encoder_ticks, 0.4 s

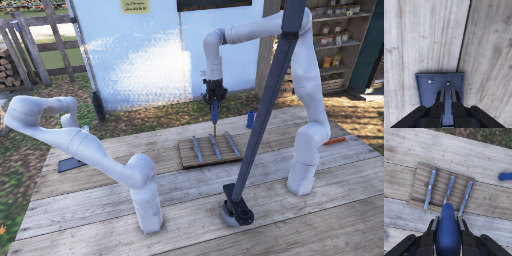R joints 18 24 -30 84 12 75 -37, 416 -54 1040, -1 -1 -100, 20 -98 1, 32. L joints -60 65 -58 80 63 68 74, 527 659 800, -1 9 -100, -99 -15 0, 10. Camera -545 268 1596, 81 -17 -56, -24 -97 -5
2255,2322,1712,3009,2186,2905,1625,32,1365,2790,1386,2956,2760,2821,2888,10

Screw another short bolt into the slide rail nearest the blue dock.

2255,2322,1712,3007,2186,2906,1625,22,1366,2797,1393,2961,2766,2810,2887,10
